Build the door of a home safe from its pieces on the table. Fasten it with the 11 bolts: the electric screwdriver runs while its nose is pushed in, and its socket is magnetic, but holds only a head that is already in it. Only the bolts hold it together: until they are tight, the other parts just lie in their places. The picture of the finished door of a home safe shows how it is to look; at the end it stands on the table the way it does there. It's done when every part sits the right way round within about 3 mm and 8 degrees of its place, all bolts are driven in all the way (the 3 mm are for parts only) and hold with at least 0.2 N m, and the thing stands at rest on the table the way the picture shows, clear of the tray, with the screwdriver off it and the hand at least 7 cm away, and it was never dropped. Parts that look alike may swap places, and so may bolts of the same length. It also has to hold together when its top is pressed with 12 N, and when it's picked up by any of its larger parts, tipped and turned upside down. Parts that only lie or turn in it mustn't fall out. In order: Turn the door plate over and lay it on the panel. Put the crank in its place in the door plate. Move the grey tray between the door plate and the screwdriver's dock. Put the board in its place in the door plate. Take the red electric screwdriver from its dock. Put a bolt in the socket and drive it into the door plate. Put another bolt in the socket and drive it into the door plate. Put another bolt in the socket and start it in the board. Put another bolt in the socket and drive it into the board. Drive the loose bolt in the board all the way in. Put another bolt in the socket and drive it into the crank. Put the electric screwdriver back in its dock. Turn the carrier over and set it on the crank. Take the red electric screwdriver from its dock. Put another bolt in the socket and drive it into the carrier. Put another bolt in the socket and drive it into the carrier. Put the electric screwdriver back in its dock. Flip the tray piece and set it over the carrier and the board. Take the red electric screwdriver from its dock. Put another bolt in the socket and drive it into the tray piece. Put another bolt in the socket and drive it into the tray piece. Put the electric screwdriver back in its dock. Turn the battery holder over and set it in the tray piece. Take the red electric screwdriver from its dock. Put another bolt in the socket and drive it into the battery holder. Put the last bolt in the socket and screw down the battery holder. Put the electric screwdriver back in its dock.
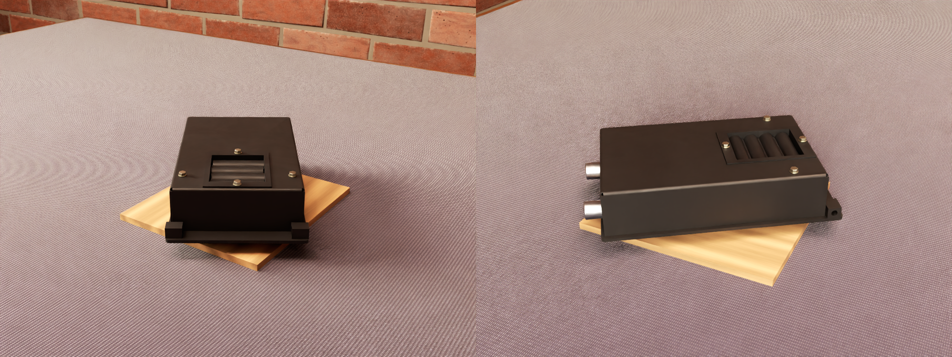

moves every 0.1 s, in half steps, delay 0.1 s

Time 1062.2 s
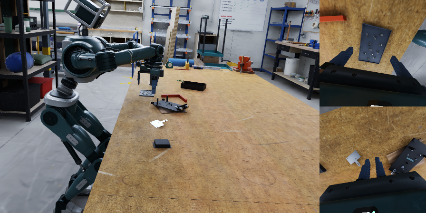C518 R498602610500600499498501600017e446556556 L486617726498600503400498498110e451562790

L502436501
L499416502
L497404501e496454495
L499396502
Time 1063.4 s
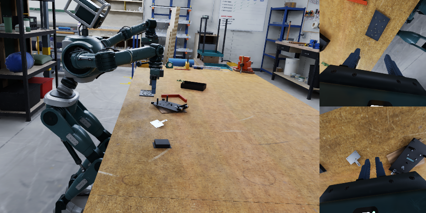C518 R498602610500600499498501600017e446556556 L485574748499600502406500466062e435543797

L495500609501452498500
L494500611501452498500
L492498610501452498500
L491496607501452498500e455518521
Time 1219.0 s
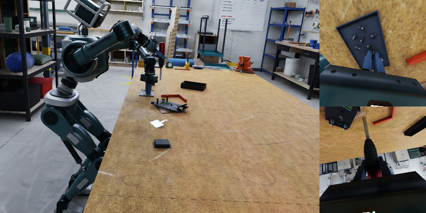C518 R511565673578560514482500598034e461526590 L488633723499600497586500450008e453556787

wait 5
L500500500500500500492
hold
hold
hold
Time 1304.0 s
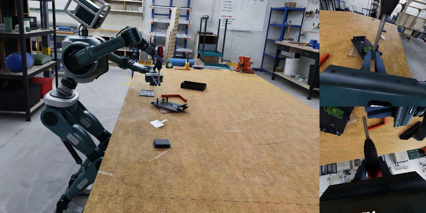C518 R508571683578561514482500598034e467533600 L503608688525517405403499475012e436597793

R510524423 L492490519481506497500
R512536407 L494492516483506496500
R512540400 L497494512488504497500
R510542416e468530421 L497496505494502498500
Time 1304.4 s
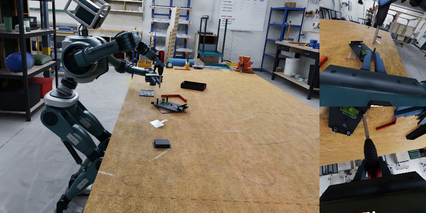C518 R511578664578560515481500598034e463539581 L502606692521505402402499479012e432603792

R509548436
R507550461
R504546483
R499532497
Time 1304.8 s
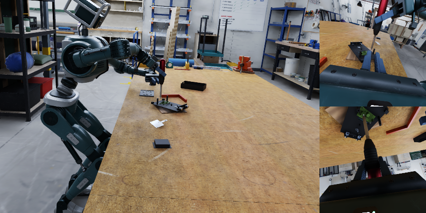C518 R513587655578561515482500598034e459544573 L501606692521504402402499479012e431603792

R499518502
R499506502
hold
hold
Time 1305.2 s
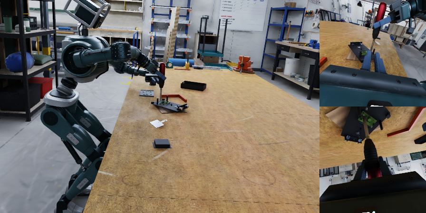C518 R513591655578561514482500598034e460547573 L501606692521504402402499479012e431603792

hold
hold
hold
hold
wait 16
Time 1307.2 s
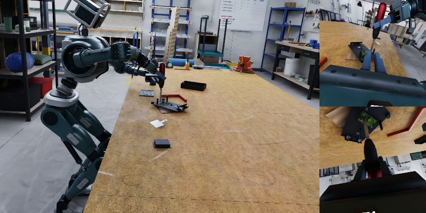C518 R513591655578561514482500598034e460547573 L501606692521504402402499479012e431603792

hold
hold
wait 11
R500500500
R500504500
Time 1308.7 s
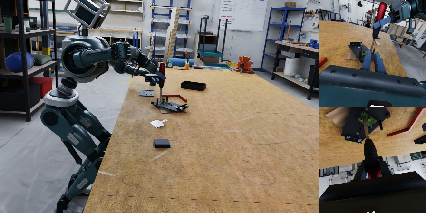C518 R513591655578561514482500598034e460547573 L501606692521504402402499479012e431603792

R498508499
R498508499
R500508500
R500508500
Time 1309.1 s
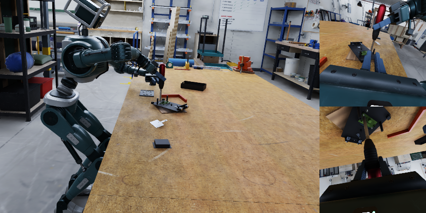C518 R513593655578561514482500598034e461548573 L501606692521504402402499479012e431603792

R498506499
R498504499
R498506499
R500508500
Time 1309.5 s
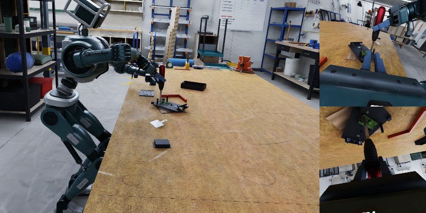C518 R513594655578560515482500598034e461549573 L501606692521504402402499479012e431603792

R500498500
hold
hold
hold
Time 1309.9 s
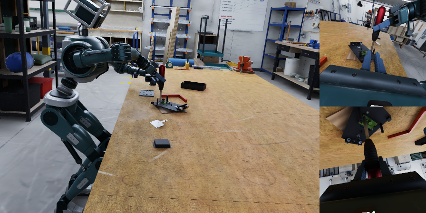C518 R513594655578561514482500598034e461549573 L501606692521504402402499479012e431603792

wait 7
R501500503
R501502503
R499502502
R497500501
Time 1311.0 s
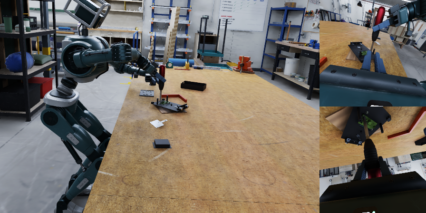C518 R513594655578561514482500598034e461549573 L501606692521504402402499479012e431603792

R497502498
hold
R499502497
R502502497
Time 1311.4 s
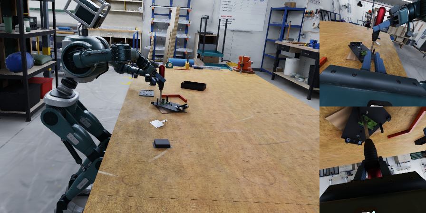C518 R512594655579560515482500598034e461549573 L501606692521504402402499479012e431603792

hold
hold
R503500499
R502500501
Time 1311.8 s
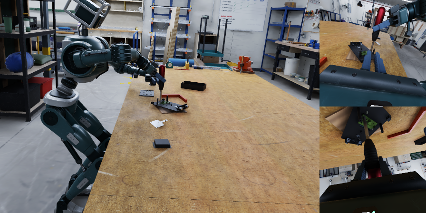C518 R513594655578560515482499598034e460549572 L501606692521504402402499479012e431603792

R501500503
hold
R498500499
hold
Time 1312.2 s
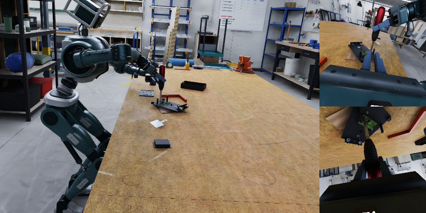C518 R513594655578561515482500598034e461549573 L501606692521504402402499479012e431603792

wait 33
R500502500
R500504500
R500508500
hold
R500508500
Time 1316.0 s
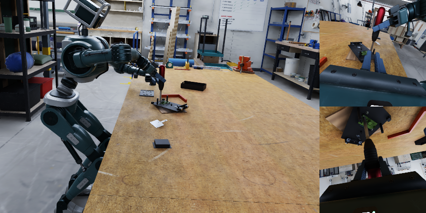C518 R513595655578560515482500598034e461549573 L501606692521504402402499479012e431603792

R500508500
R500508500
R500508500
R500510500
